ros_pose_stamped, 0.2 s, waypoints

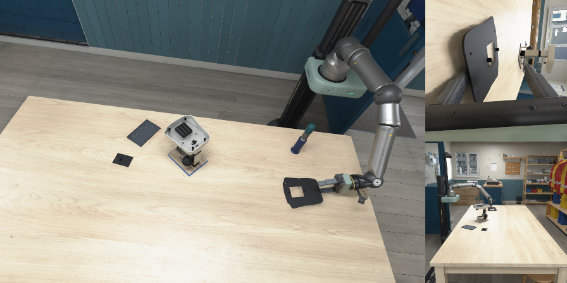R 713 -141 814, 12 -93 -34, 5 -34 94, 84. Base. Camera 1205 -692 1788, -57 4 -82, -7 99 9
pose: {position: {x: 0.7127, y: -0.1406, z: 0.8137}, orientation: {x: 0.817, y: 0.055, z: 0.036, w: 0.573}}
gripper: {position: 0.0836}
base: {forward: 0.0000, left: 0.0000, turn_left: 0.000}

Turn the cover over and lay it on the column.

pose: {position: {x: 0.7127, y: -0.1404, z: 0.8137}, orientation: {x: 0.815, y: 0.053, z: 0.039, w: 0.575}}
gripper: {position: 0.0676}
base: {forward: 0.0000, left: -0.0001, turn_left: 0.000}
